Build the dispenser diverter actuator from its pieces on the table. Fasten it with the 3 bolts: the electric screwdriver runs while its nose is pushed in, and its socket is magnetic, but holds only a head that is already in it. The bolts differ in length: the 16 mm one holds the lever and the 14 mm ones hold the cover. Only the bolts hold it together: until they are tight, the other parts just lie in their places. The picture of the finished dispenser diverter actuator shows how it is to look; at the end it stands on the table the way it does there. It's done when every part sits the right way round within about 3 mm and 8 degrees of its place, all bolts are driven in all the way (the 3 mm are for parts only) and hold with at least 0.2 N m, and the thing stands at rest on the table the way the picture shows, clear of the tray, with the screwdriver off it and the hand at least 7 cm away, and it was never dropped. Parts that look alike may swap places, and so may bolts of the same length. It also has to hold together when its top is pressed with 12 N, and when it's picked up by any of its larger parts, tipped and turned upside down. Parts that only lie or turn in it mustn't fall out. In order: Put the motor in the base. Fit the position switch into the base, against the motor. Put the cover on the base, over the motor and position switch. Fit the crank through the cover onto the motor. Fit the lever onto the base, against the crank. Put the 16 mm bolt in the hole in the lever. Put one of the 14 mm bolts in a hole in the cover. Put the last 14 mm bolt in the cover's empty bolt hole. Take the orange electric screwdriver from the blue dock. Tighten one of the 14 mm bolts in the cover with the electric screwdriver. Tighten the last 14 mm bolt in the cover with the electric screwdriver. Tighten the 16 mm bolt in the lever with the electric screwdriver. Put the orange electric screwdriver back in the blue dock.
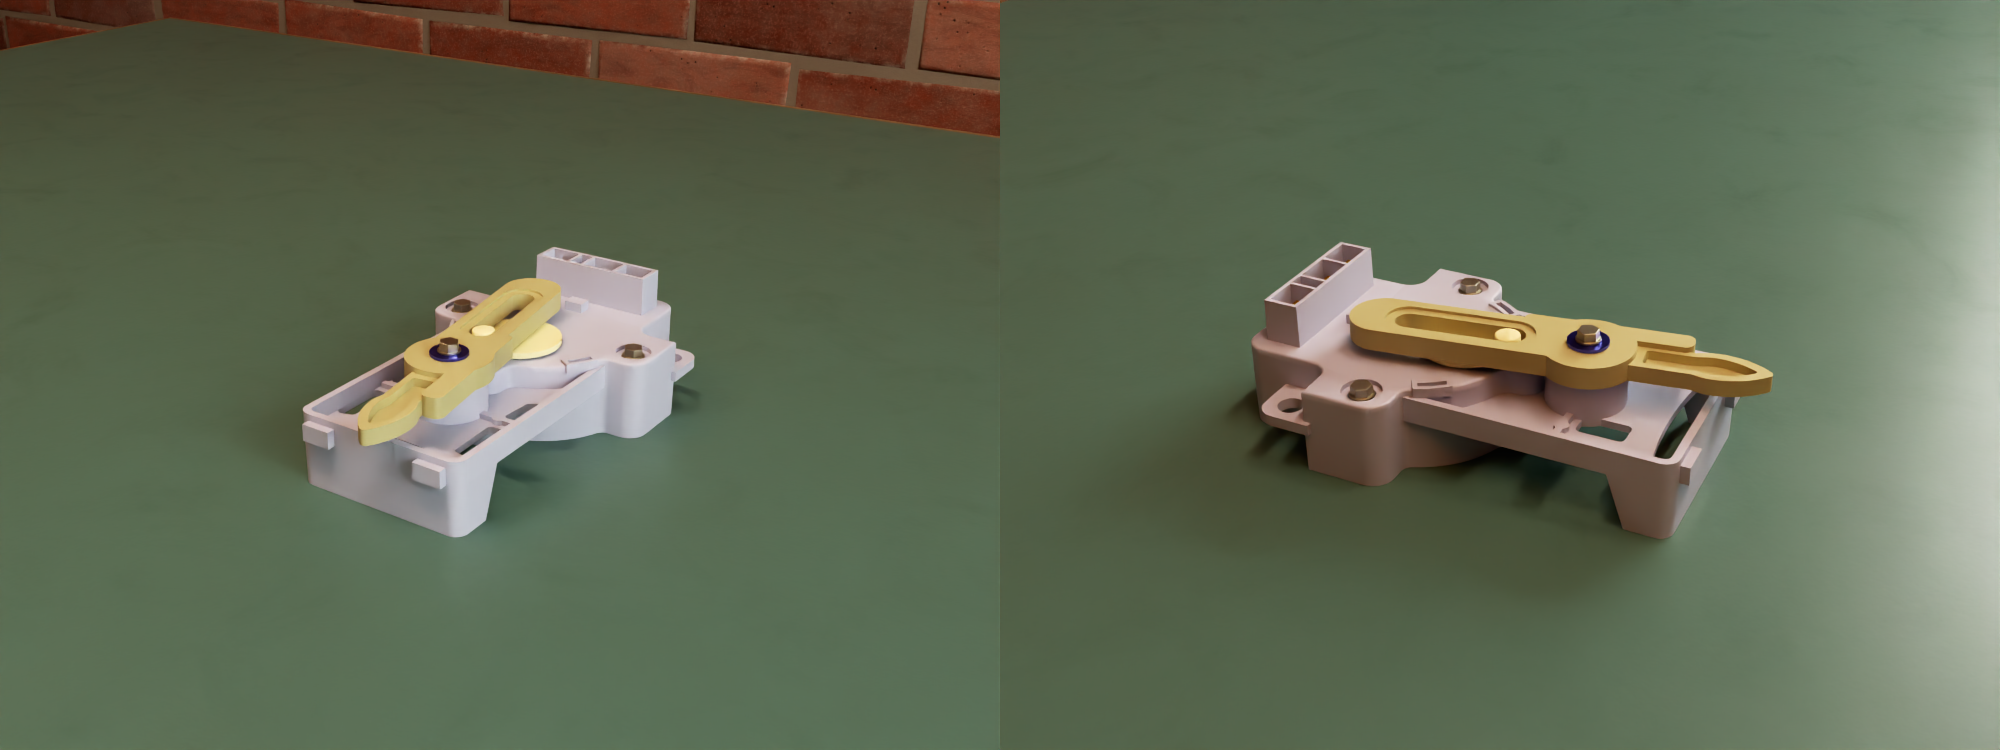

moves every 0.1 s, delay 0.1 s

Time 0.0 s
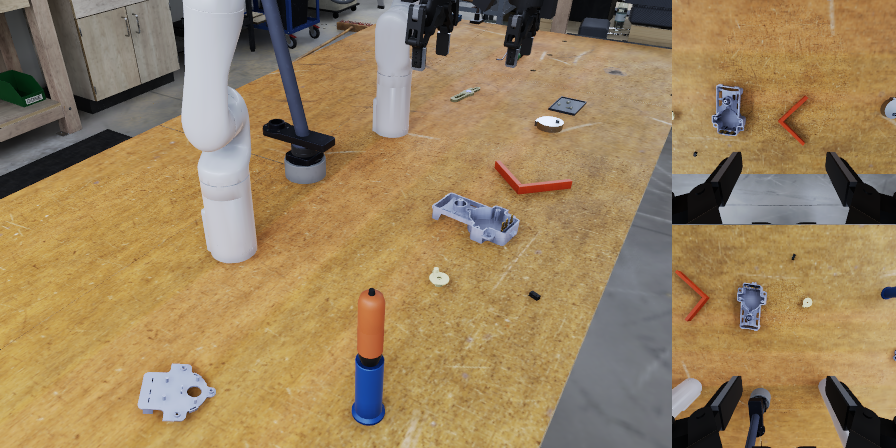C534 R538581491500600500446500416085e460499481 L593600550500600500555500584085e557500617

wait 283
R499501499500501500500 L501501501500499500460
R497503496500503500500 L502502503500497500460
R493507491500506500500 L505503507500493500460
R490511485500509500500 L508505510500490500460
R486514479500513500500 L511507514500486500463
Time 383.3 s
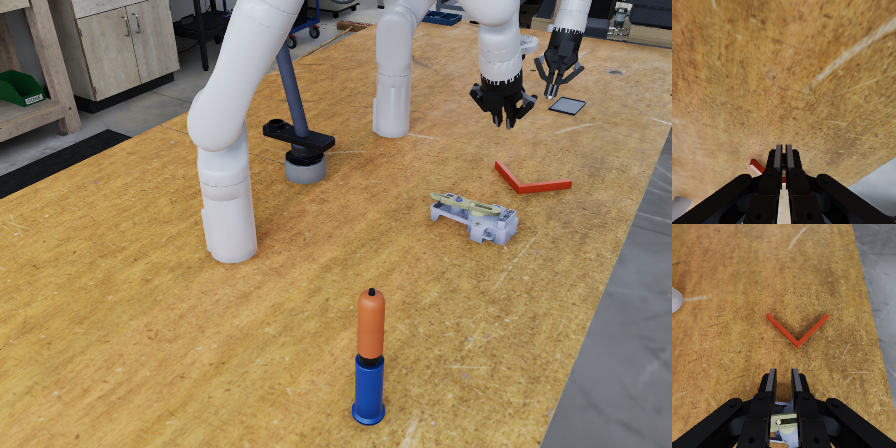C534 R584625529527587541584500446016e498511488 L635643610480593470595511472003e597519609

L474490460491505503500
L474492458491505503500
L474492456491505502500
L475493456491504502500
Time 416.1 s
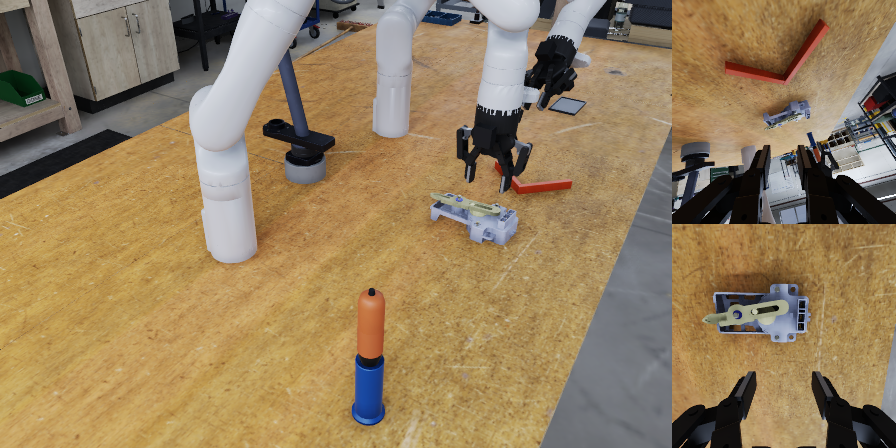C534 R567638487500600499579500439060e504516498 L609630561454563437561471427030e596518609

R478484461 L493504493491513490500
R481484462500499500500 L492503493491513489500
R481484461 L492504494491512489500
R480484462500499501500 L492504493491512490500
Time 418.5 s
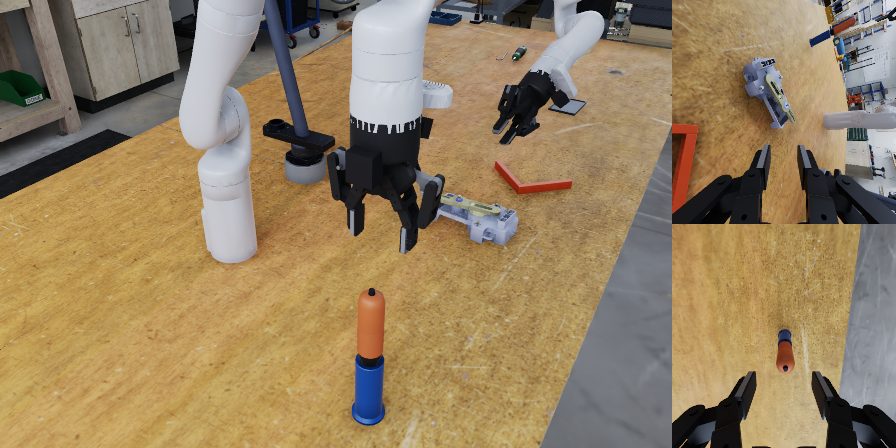C534 R511601392500600500584500445060e477506461 L589640544439554442439421491030e608527612

R494514490 L491504494489511491500
R497515496 L492505493488511491500
R500511499 L492505494488511491500
R501508500 L492505494488511491500
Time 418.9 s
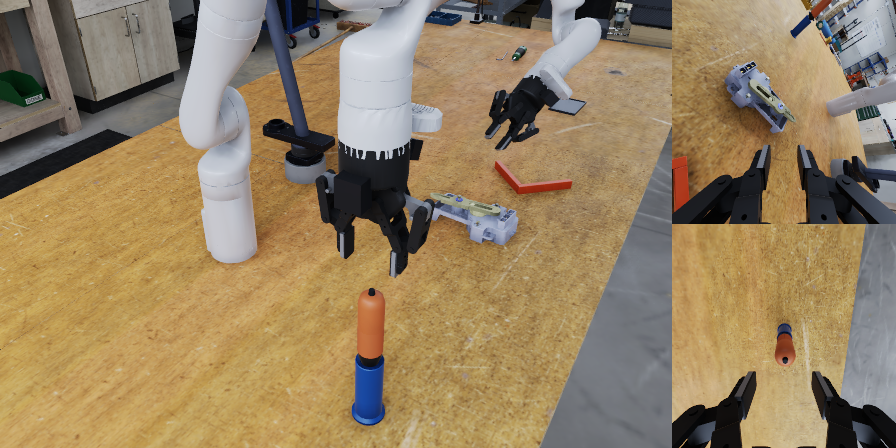C534 R509606388500600500584500446060e479507458 L585642541437553443429431514030e610529613

L492504494488511491500
L493503493488511491500
R500500501 L493504493488511491500
L491505493488511491500
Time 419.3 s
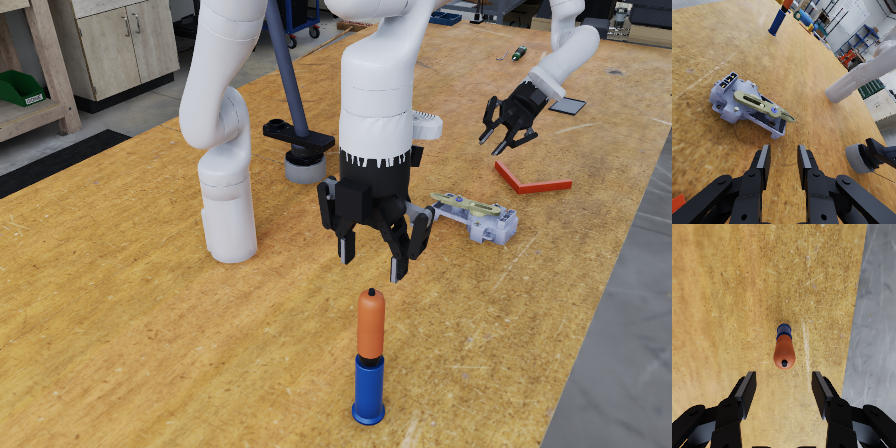C534 R509608388500600500584500446060e479508457 L582644539434551445426445538030e614533614

L491504493488510491500
L491503493488510491500
L492503493487510491500
L493504493487511491500e507509498
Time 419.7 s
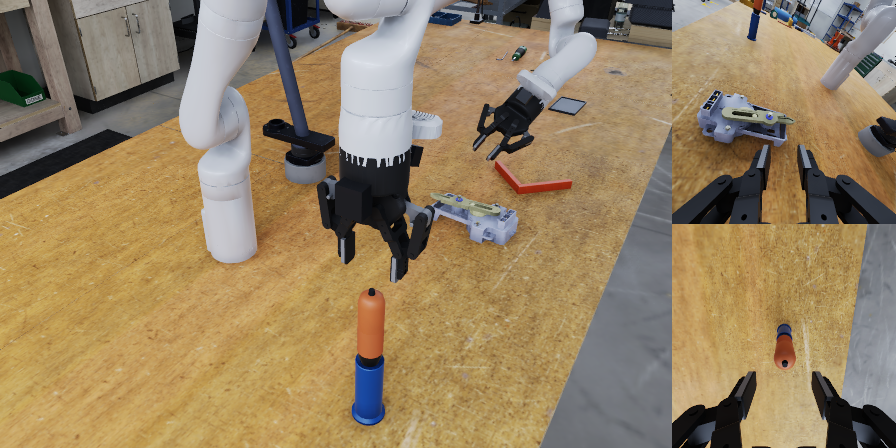C534 R509608388500600500584500446060e479507457 L578645536432550446427464558030e617536614

L494504494488511492500
L493503494488510492500
L492505494488509492500
L493507494488509492500
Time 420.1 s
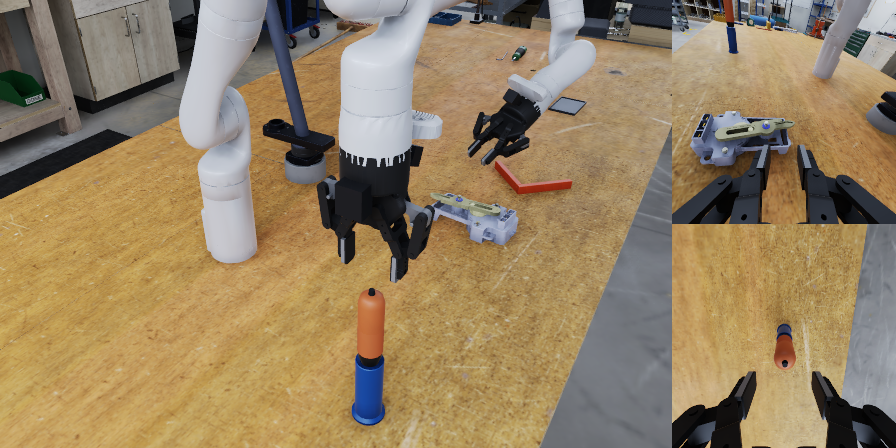C534 R509608388500600500584500446060e479507457 L575647533430548447434485574030e620540614

L494512496491507494500
L496516497494505496500
L497519499497502498500
L499518499498501499500
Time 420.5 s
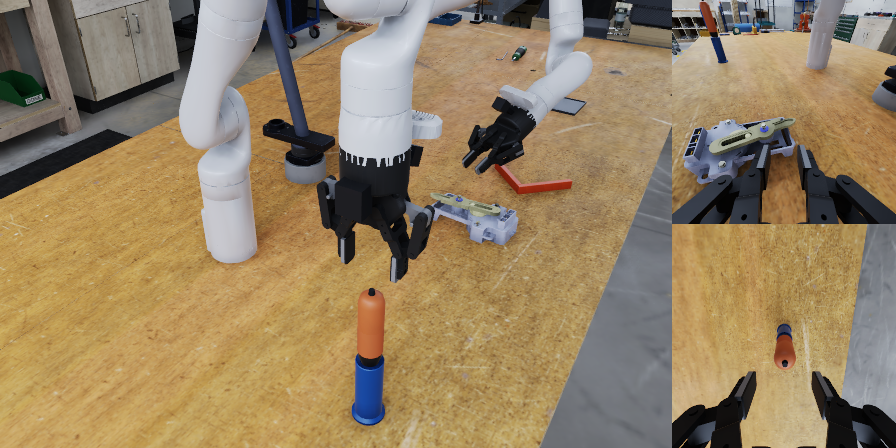C534 R509608388500600500584500446060e479507457 L572653532428547448441499581030e624547614

L500515500
L502509499
L501504500
hold
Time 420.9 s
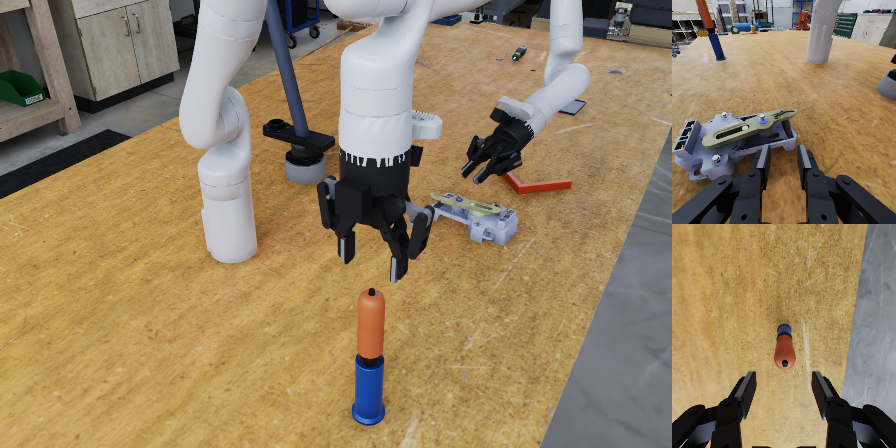C534 R509608388500600500584500446060e479507457 L573658531428546448441500581030e628553613

hold
hold
L500500500
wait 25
R500501500 L499500499500500500478
R500503500
R500508500 L497501498
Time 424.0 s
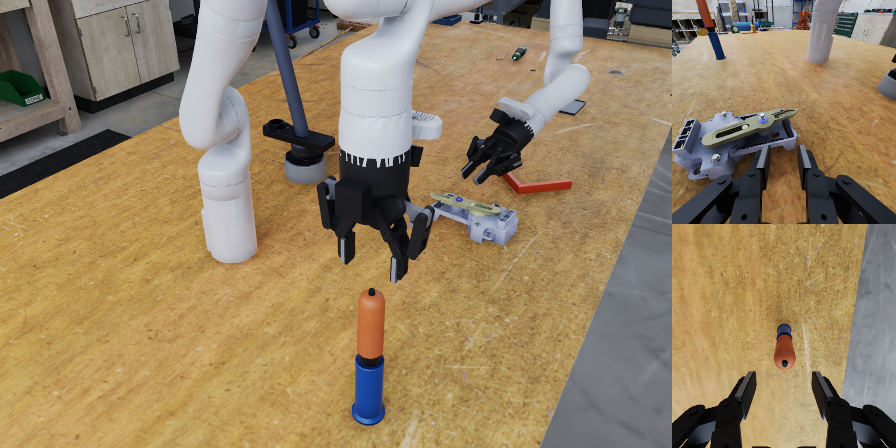C534 R509608388500600500584500446060e479507457 L572658531429547448441500581030e628553613

R501514500 L494502496
R501521500 L492503494
R500526500 L492503493
R500529499 L491503493
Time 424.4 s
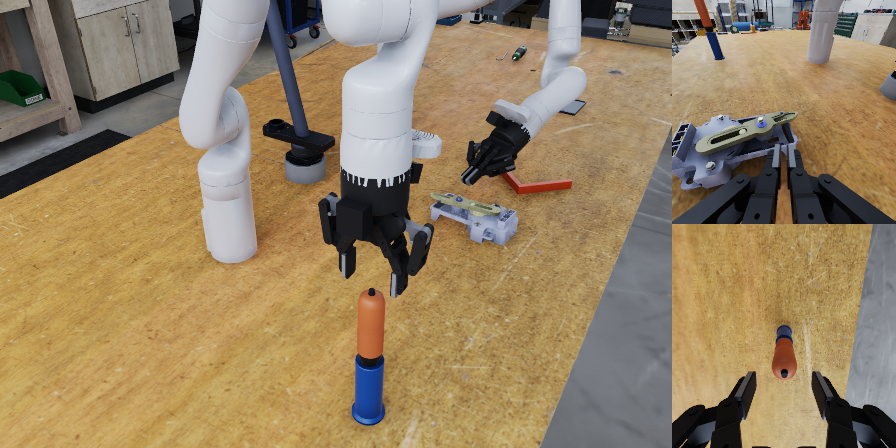C534 R509615388500600500584500446060e480508456 L570659529428546448441500581006e628554612

R501530500 L490503493
R501528501 L491503493
R500523501 L492503494
R499517501 L493503495
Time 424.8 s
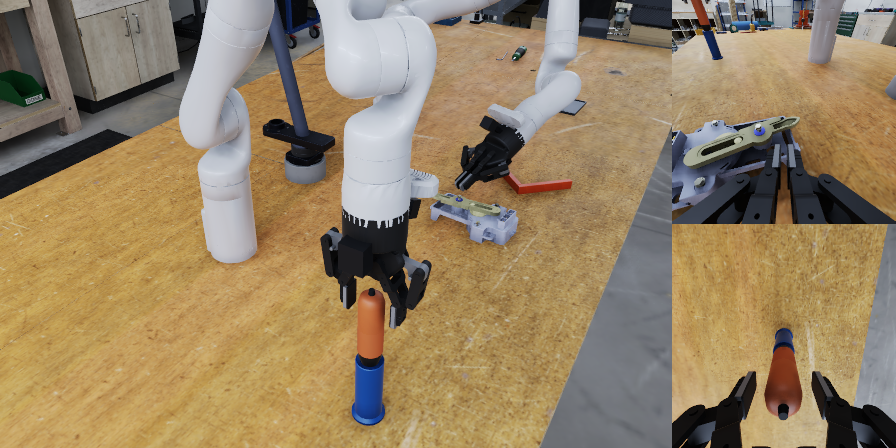C534 R509627388500600501584500446060e484511453 L566660526428547448441500581006e629556610

R500511501 L496504497
R500507500 L499504499
R500504499 L500504500e500502496
R500502499 L500504500
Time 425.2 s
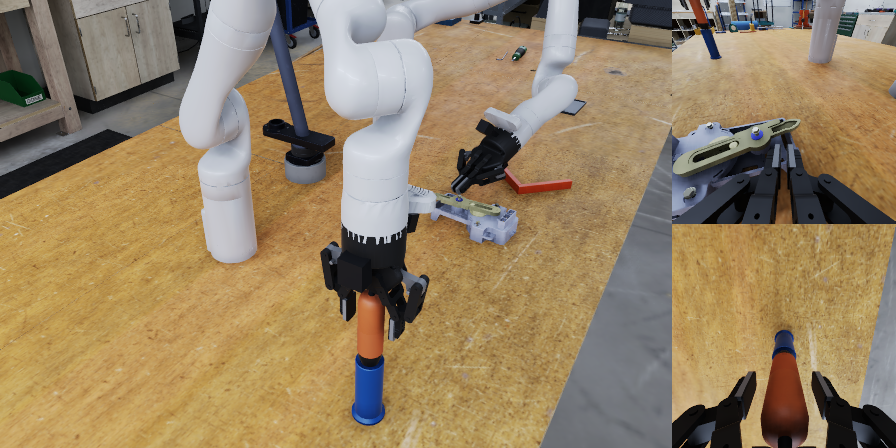C534 R509632388500600500584500446060e485512451 L564662525428546448441500581006e630558608

L500504499
R500500500500500500460 L500505499
R500500500500500500460 L500505500
R500500500500500500460 L500506500
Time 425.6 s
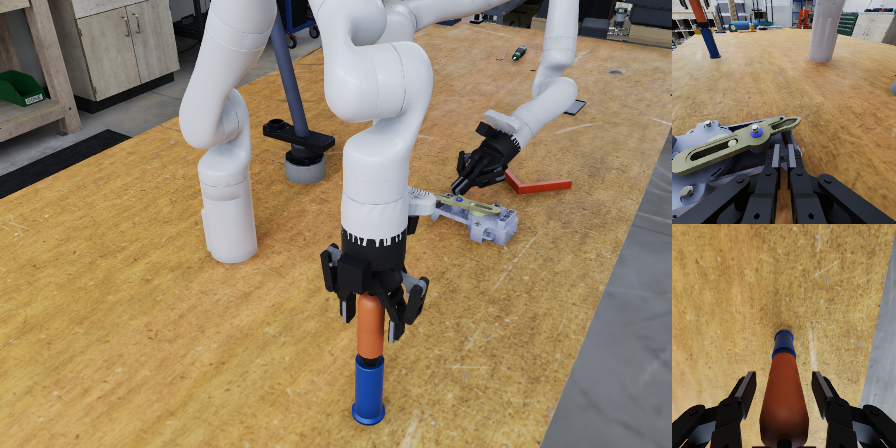C534 R509632388500600500584500446060e485512451 L564663525428546448441500581006e630559607

hold
R500500500500500500460
R500500500500500501490
R500500500500500500490
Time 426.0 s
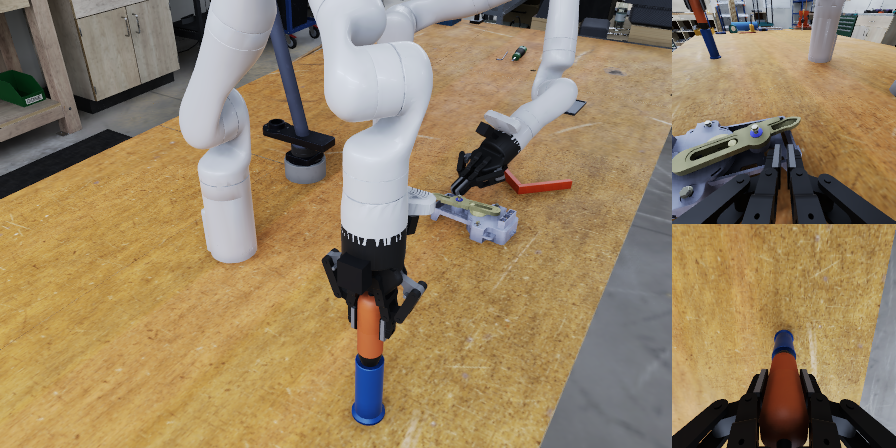C534 R509632388500600500584500446035e485512451 L564663525428546448441500581006e630559607

R500500500500500500490
hold
hold
hold
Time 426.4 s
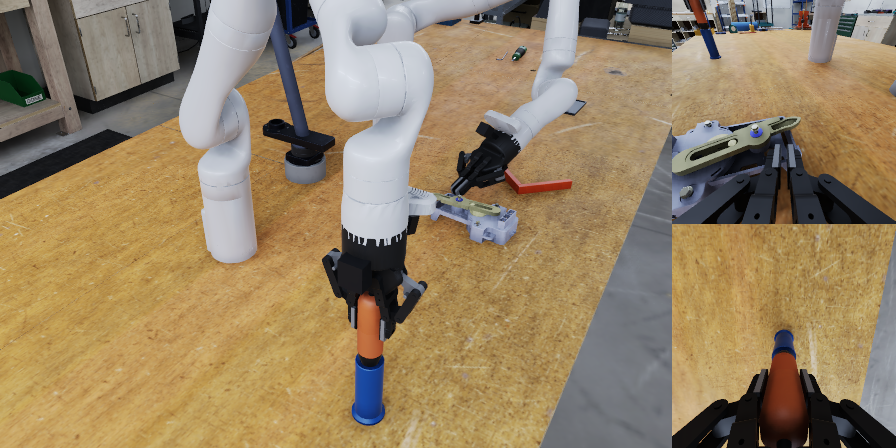C534 R509632388500600500584500446035e485512451 L564663525428546448441500581006e630559607

hold
hold
hold
hold
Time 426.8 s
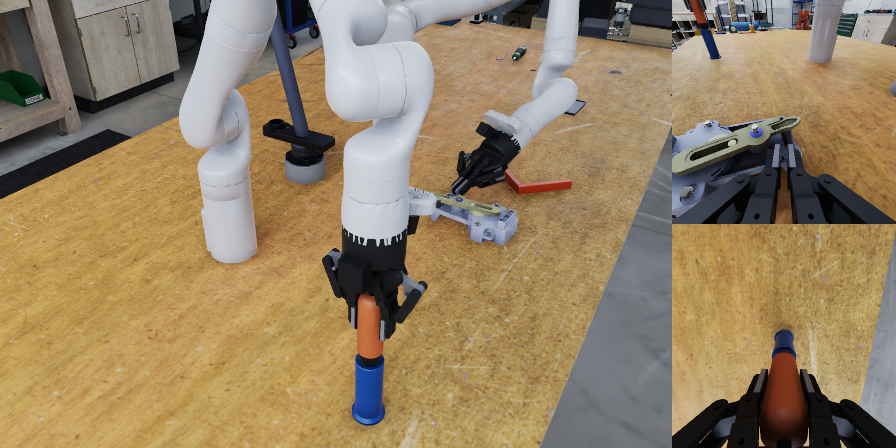C534 R509632388500600500584500446035e485512451 L564663525428546448441500581006e630559607

hold
hold
hold
R500499500
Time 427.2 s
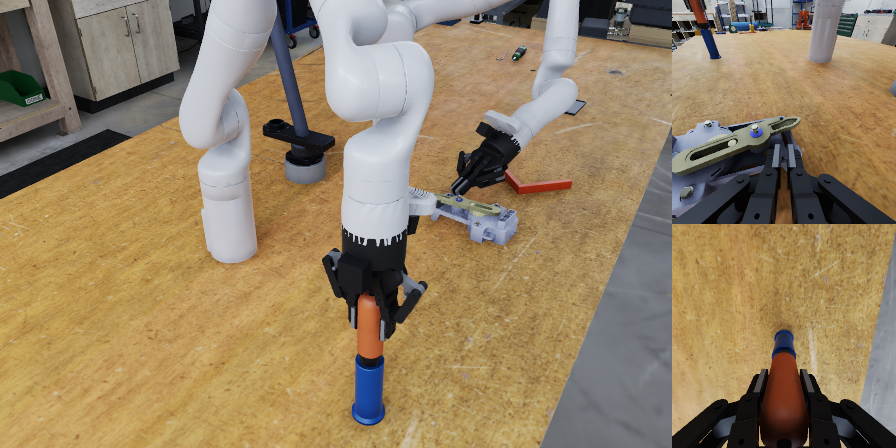C534 R509632388500600500584500446035e485512451 L564663525428546448441500581006e630559607

R500496500
R500490500
R499483499 L500506500501500500497
R499475499
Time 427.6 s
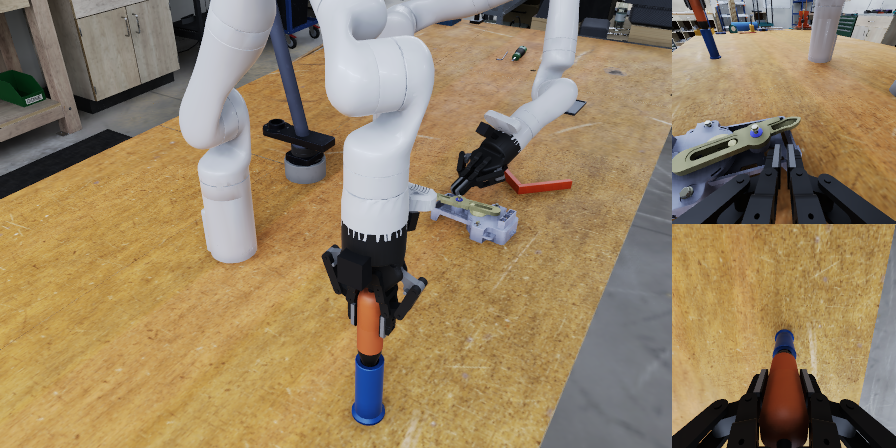C534 R509630388500600500584500446035e485512452 L564663525428546448441500581006e630559607

R500469499
R501462499 L502506498501499498500
R500458500 L502506498501499498505
R501457502
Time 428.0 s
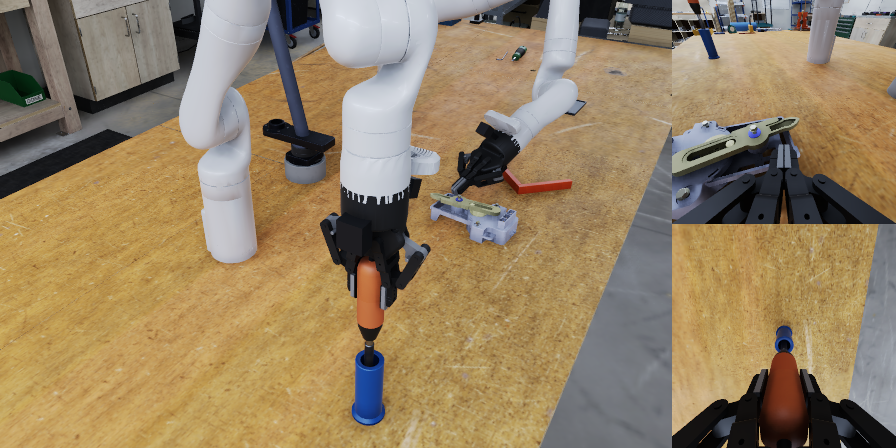C534 R509616388500600500584500446035e482509455 L564663526427546449442499581000e630560607

R503460505
R508470512 L500506501501499499497
R513480520
R518493531
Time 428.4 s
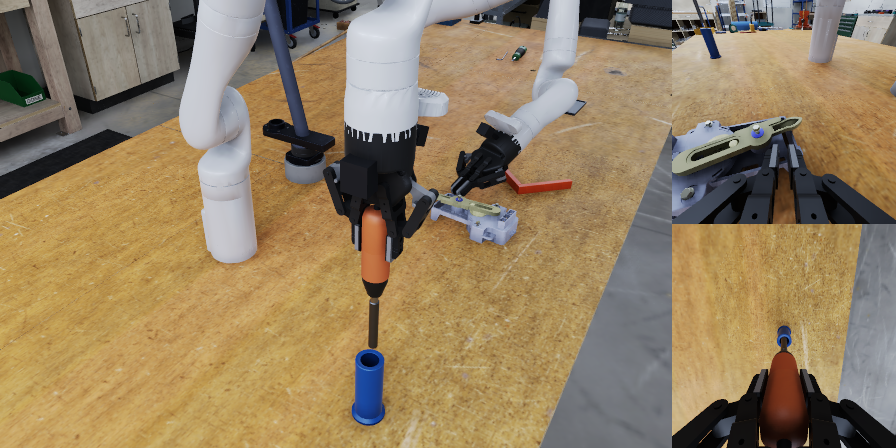C534 R511601391500600500584500446035e478506460 L564663525428546448441500581010e630559607

R520501537
R522504541
R523503543
R523504544
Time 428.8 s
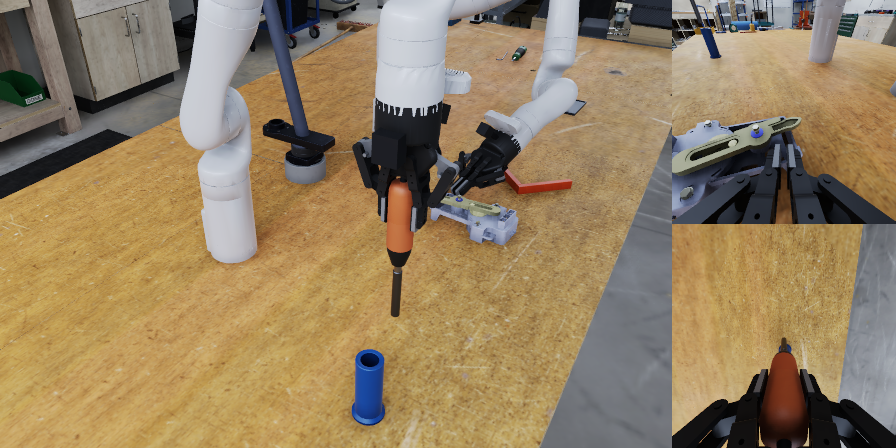C534 R520602407500600500584500446035e476504468 L564663525428546448441499581006e630559607

R523506545
R523506544
R523505543
R523506543
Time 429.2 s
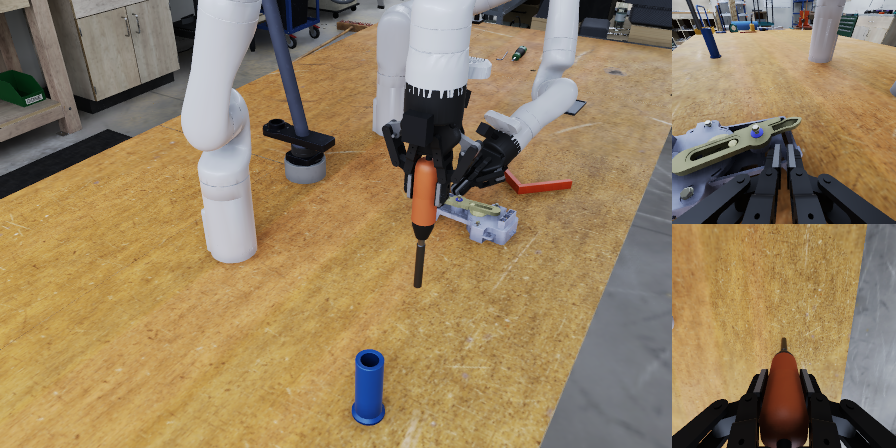C534 R530604425500600500584500446035e474502475 L564663525428546448441499581006e630559607

R524507544
R524507542
R524507541
R522507541
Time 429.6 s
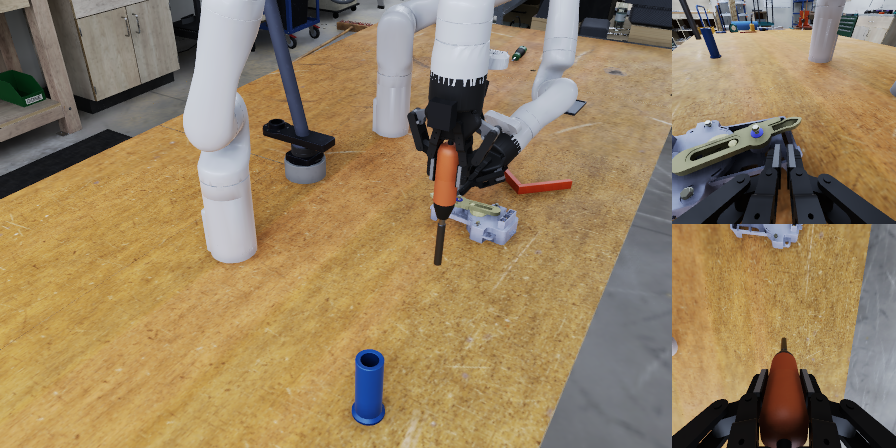C534 R541608443500600500584500446035e476502479 L564663525428546448441499581006e630559607

R521507541
R521507541
R522506541
R522505542
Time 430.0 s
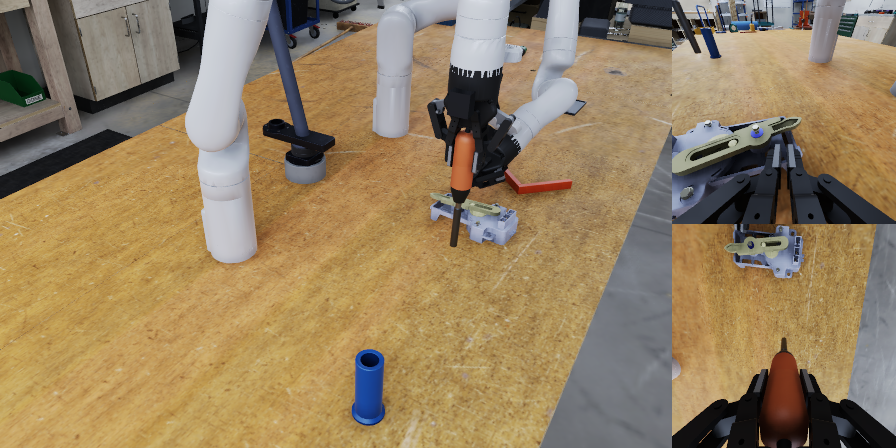C534 R551611460500600500584500446035e480503483 L564663525428546448441499581006e630559607

R522503543
R521502543
R520504543
R520506541
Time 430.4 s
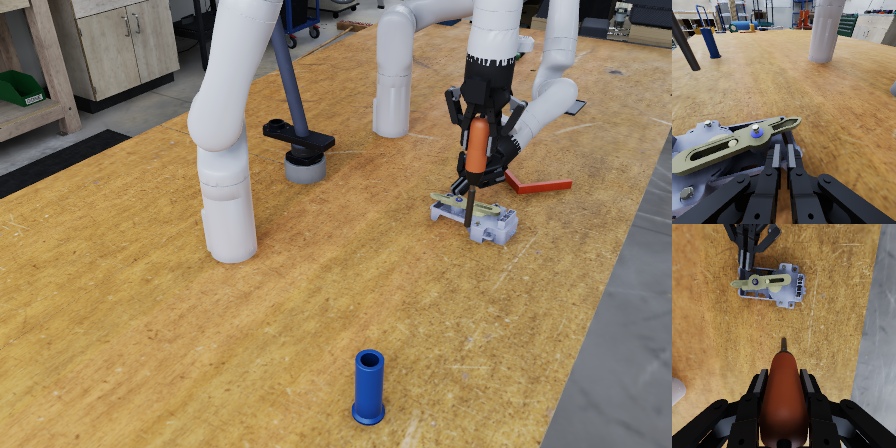C534 R560613478500600500584500446035e486506489 L564663525428546448441499581006e630559607

R520507538
R516510530
R511512521
R506513511
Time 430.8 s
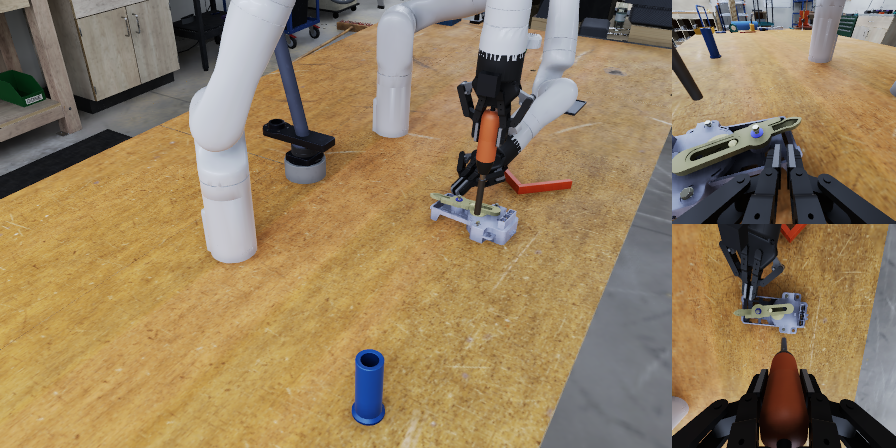C534 R568617492500600500584500446035e493509494 L564663525428546448441499581006e630559607

R502512505
R500510501
R500506500
R501502500
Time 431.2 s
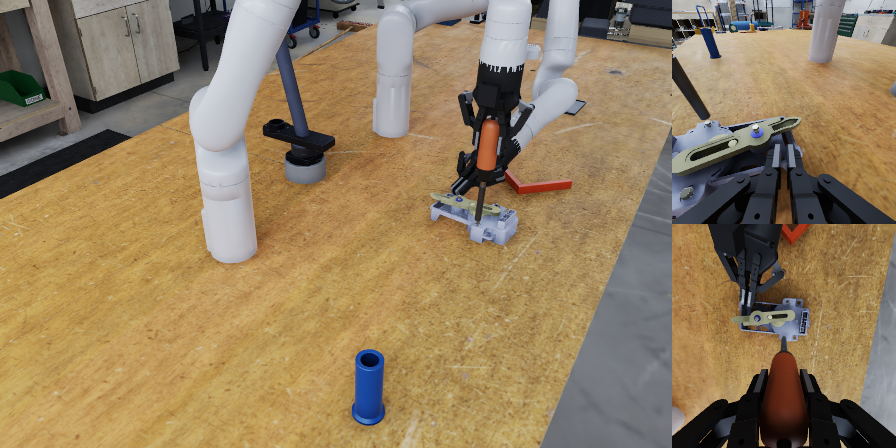C534 R569622495500600500584500446035e496511496 L564663525428546448441499581006e630559607

hold
hold
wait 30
R500500500
R500502501
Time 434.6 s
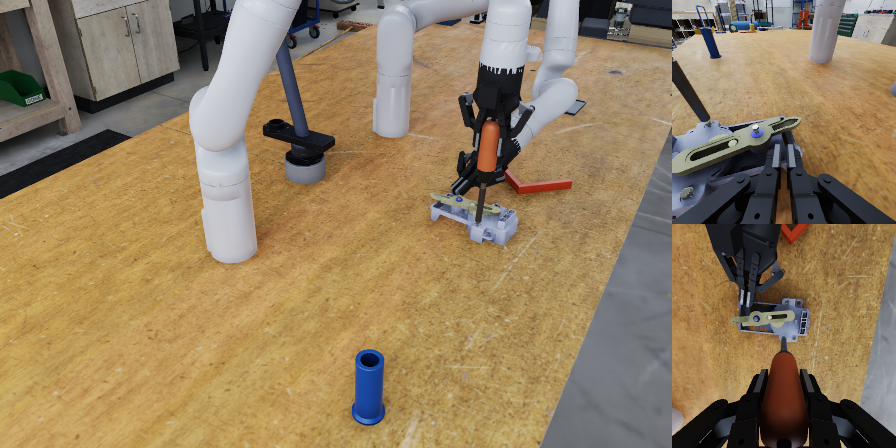C534 R569622495500600500584500446035e497511496 L564663525428546448441499581006e630559607

R500505502
R500507502
R500507501
R500509500
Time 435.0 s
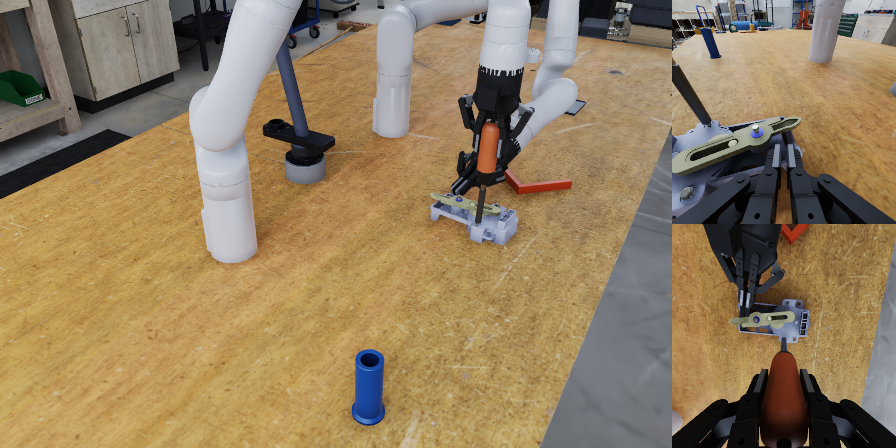C534 R569623495500600500584500446035e497511496 L564663525428546448441499581006e630559607

R500509500
R500508500500500500500
R500509500
hold
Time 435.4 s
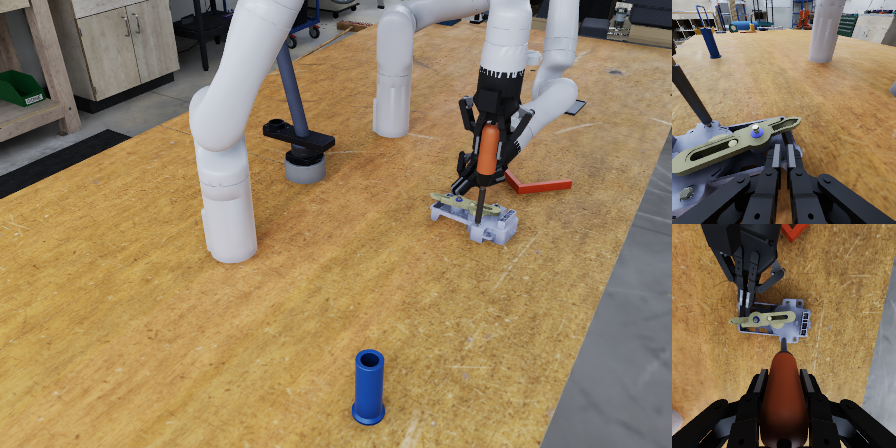C534 R569624495500600500584500446035e498512496 L564663525428546448441499581006e630559607

R499507500
R499509500
hold
R500510499
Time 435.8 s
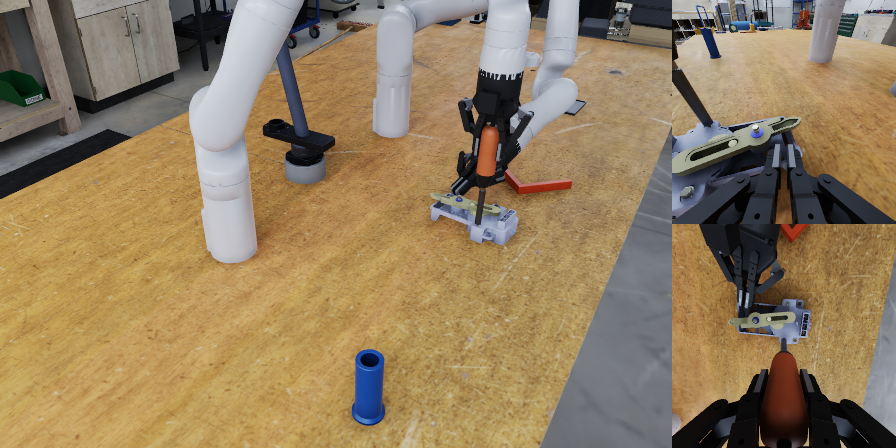C534 R569625495500600500584500446035e498512497 L564663525428546448441499581006e630559607

hold
hold
R499510499
hold
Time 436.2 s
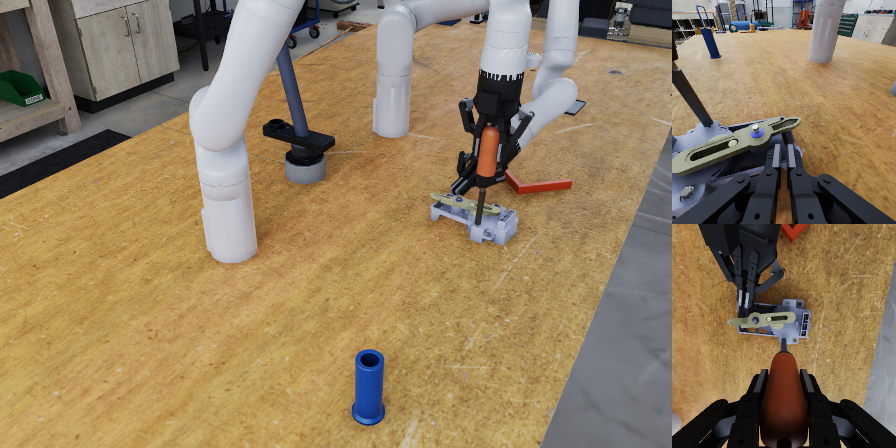C534 R569625495500600500584500446035e498512496 L564663525428546448441499581006e630559607

R499510500
hold
hold
R499510499
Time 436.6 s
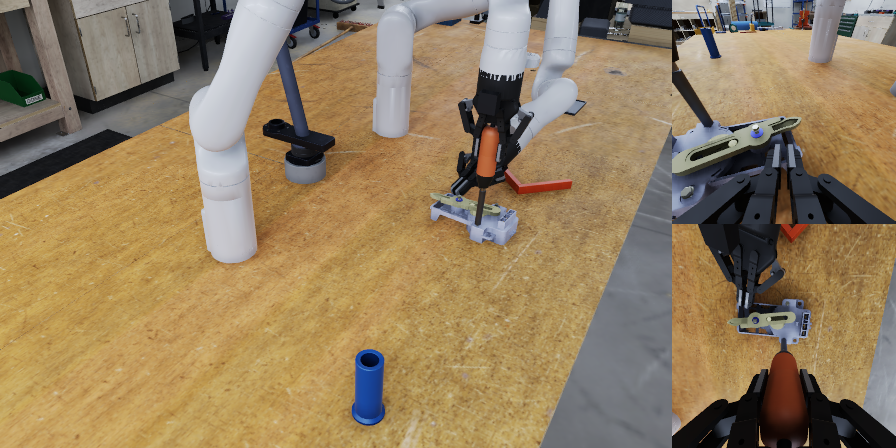C534 R569626495500600500584500446035e498512497 L564663525428546448441499581006e630559607

hold
R499510499
hold
hold
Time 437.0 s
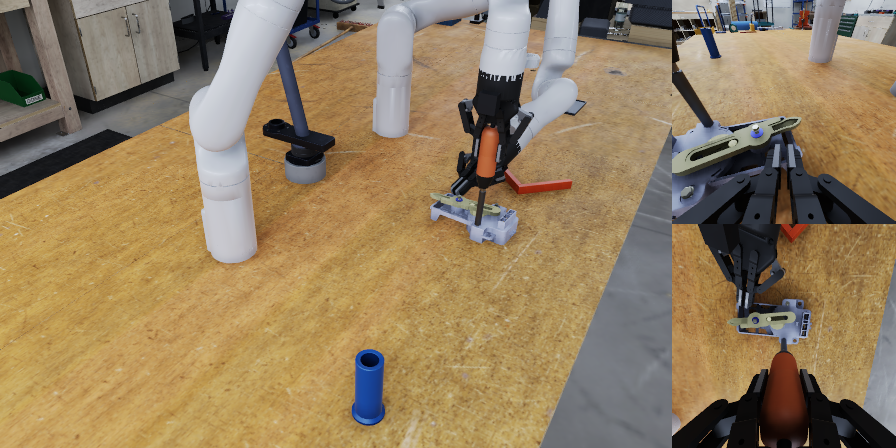C534 R569626495500600500584500446035e498512496 L564663525428546448441499581006e630559607

hold
hold
hold
hold
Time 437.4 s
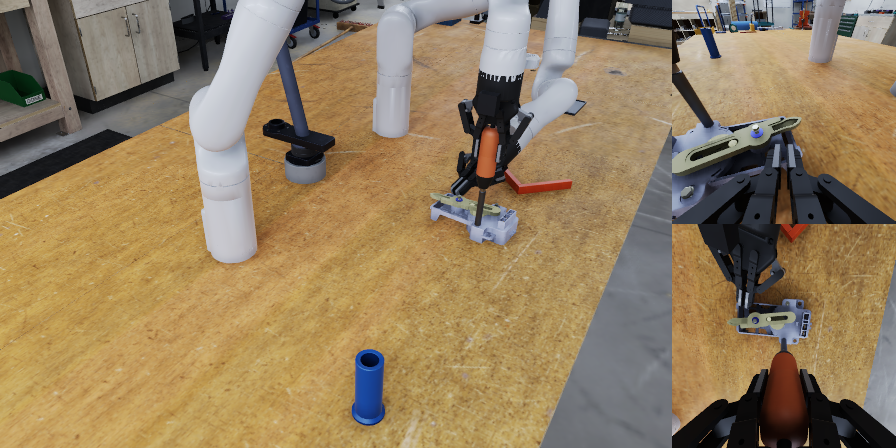C534 R569626495500600500584500446035e498512496 L564663525428546448441499581006e630559607

R500510500
hold
hold
R499509499
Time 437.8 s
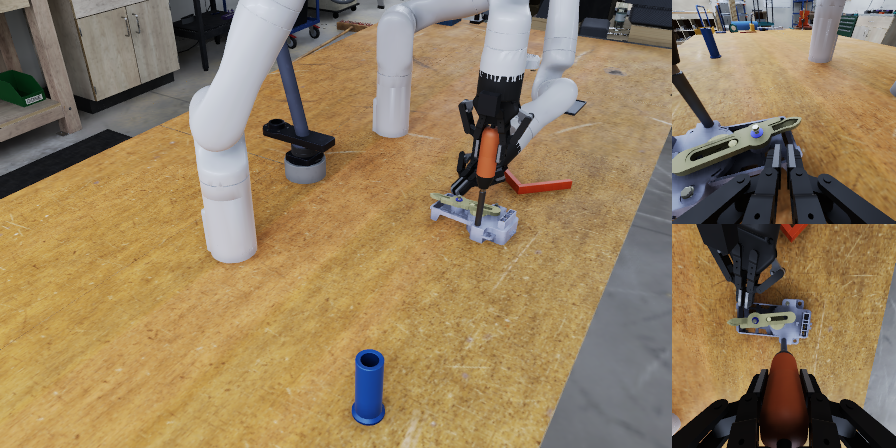C534 R569626495499600500584500446035e499512497 L564663525428546448441499581006e630559607

R499510499
hold
hold
R499510499
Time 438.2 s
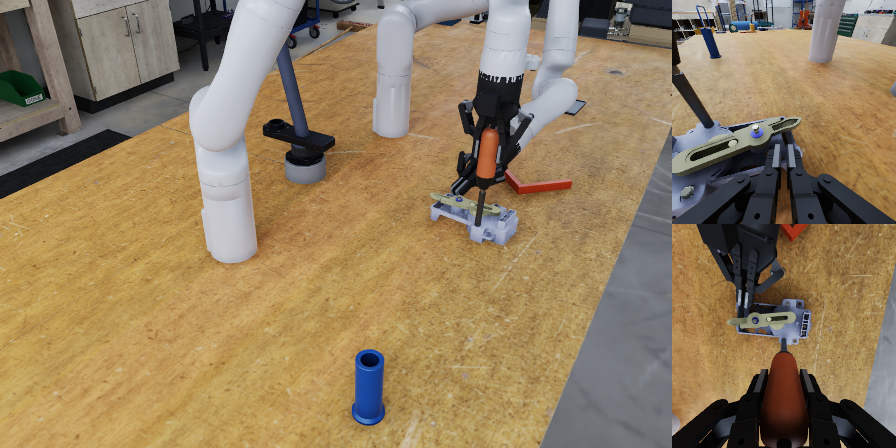C534 R569626495500600500584500446035e499512497 L564663525428546448441499581006e630559607

R499511499
hold
hold
R499511500
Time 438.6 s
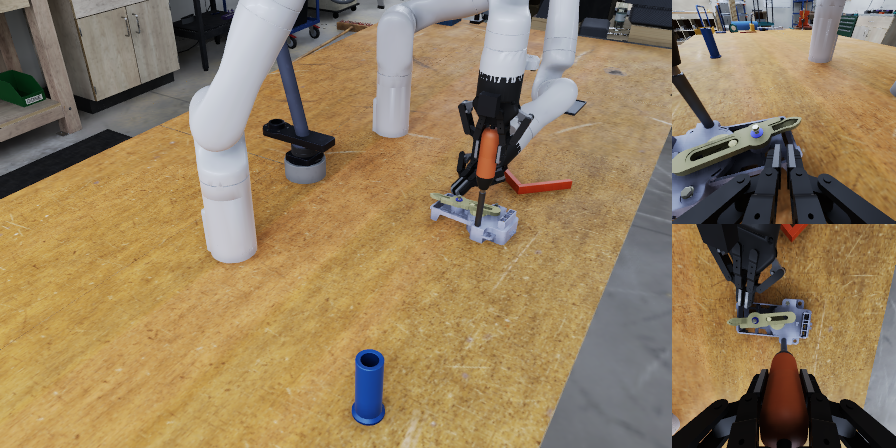C534 R569626495500600500584500446034e499512496 L564663525428546448441499581006e630559607

hold
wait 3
R499510500
hold
hold
